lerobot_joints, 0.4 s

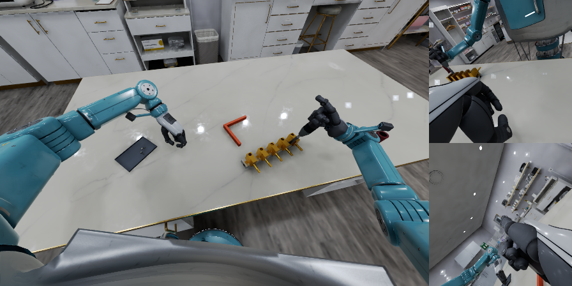R joints 41 35 -14 55 143 -93 -3, 498 -260 211, -50 83 25, 87 48 14, 0, tips 54 100 78, 22 32 64, 5 29 63. L joints 70 38 -70 72 110 -87 -74, 466 195 48, -25 3 -97, 28 96 -4, 3, tips 17 -34 106, 18 -60 108, 6 -43 74. Torso joints 250. Base. Camera 163 7 533, 57 6 -82, 10 -100 0
{"right_j1.pos": 40.8, "right_j2.pos": 34.6, "right_j3.pos": -14.3, "right_j4.pos": 54.7, "right_j5.pos": 143.0, "right_j6.pos": -93.2, "right_j7.pos": -2.6, "right_grip.pos": 0, "right_thumb_x.pos": 53.7, "right_thumb_y.pos": 99.9, "right_thumb_z.pos": 77.6, "right_index_x.pos": 22.0, "right_index_y.pos": 32.4, "right_index_z.pos": 64.4, "right_middle_x.pos": 5.0, "right_middle_y.pos": 29.2, "right_middle_z.pos": 62.8, "left_j1.pos": 70.3, "left_j2.pos": 37.8, "left_j3.pos": -69.8, "left_j4.pos": 71.7, "left_j5.pos": 109.8, "left_j6.pos": -87.2, "left_j7.pos": -74.4, "left_grip.pos": 3, "left_thumb_x.pos": 17.3, "left_thumb_y.pos": -33.9, "left_thumb_z.pos": 106.1, "left_index_x.pos": 18.2, "left_index_y.pos": -60.1, "left_index_z.pos": 107.9, "left_middle_x.pos": 6.4, "left_middle_y.pos": -43.1, "left_middle_z.pos": 73.8, "t1.pos": 250.4, "forward.pos": 0.0, "left.pos": 0.0, "turn_left.pos": 0.0}

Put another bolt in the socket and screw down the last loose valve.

{"right_j1.pos": 40.0, "right_j2.pos": 36.0, "right_j3.pos": -15.1, "right_j4.pos": 59.4, "right_j5.pos": 140.6, "right_j6.pos": -90.0, "right_j7.pos": -1.6, "right_grip.pos": 0, "right_thumb_x.pos": 54.5, "right_thumb_y.pos": 99.8, "right_thumb_z.pos": 77.7, "right_index_x.pos": 21.8, "right_index_y.pos": 35.8, "right_index_z.pos": 60.3, "right_middle_x.pos": 5.3, "right_middle_y.pos": 35.1, "right_middle_z.pos": 56.6, "left_j1.pos": 71.7, "left_j2.pos": 40.5, "left_j3.pos": -71.6, "left_j4.pos": 66.6, "left_j5.pos": 109.0, "left_j6.pos": -94.3, "left_j7.pos": -96.6, "left_grip.pos": 3, "left_thumb_x.pos": 17.2, "left_thumb_y.pos": -33.3, "left_thumb_z.pos": 107.0, "left_index_x.pos": 18.2, "left_index_y.pos": -60.3, "left_index_z.pos": 108.0, "left_middle_x.pos": 6.4, "left_middle_y.pos": -43.2, "left_middle_z.pos": 74.1, "t1.pos": 249.6, "forward.pos": 0.0, "left.pos": -0.2, "turn_left.pos": 0.0}
